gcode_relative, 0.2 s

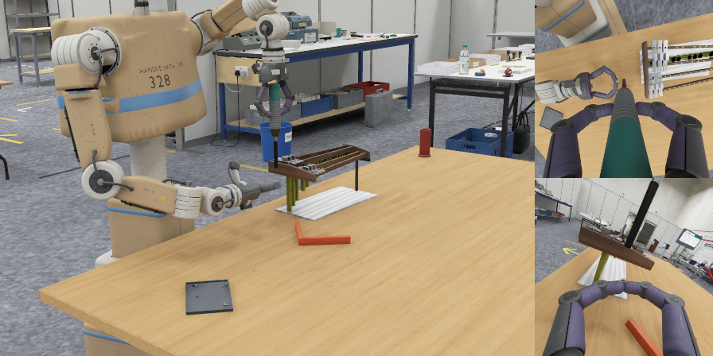R 357 71 115, 35 94 -6, 89 -30 35, 0, tips 0 -7 129, 0 6 130. L 351 95 300, 0 0 -100, 42 91 0, 24, tips 0 21 130, 0 -19 131. Base. Camera 1088 -1554 640, -40 87 -27, 91 41 -3

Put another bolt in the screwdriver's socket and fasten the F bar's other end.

T1 G91 G1 X-3.6 Y19.8 Z5.0 A6.7 B10.6 C-2.2 S0.4
T2 G91 G1 X-0.1 Y0.4 Z0.0 A0.0 B0.0 C0.0 S8.8
